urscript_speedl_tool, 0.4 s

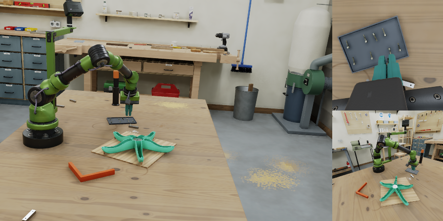R -160 565 1715, -6 94 33, 99 1 17, 6. Camera 626, 2 30 95, 100 -7 0

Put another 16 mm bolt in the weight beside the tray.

speedl(in_tool([-0.032, 0.051, -0.022, -0.05, -0.90, 0.36]), a=5)
rq_move(255)
